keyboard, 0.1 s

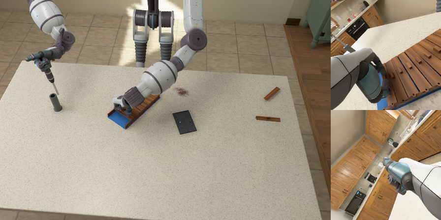R -557 1023 1069, 33 0 -95, -95 0 -33, 0, tips 71 123 96, 33 57 70, 7 45 70. L -225 1344 1079, -2 100 -1, 80 1 -61, 5, tips 25 -39 133, 27 -72 135, 9 -56 79. Base. Camera 1376, 1 77 63, 100 -1 0

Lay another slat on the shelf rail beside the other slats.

L> r1 x5
